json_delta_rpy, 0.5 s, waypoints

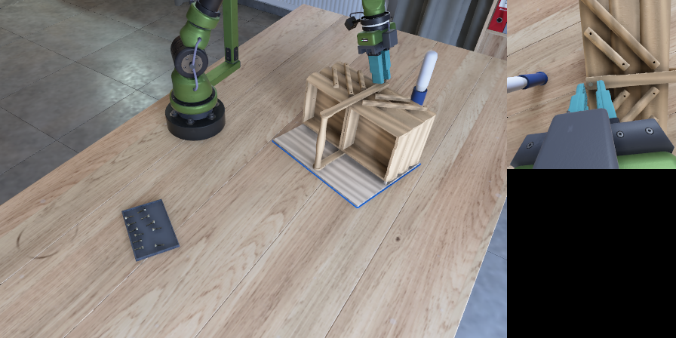R 431 237 950, 35 -7 -93, -20 -98 0, 18. Camera 708 -728 1533, -41 59 -69, 82 57 1

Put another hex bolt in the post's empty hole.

{"arm": {"grip": 0.12}}
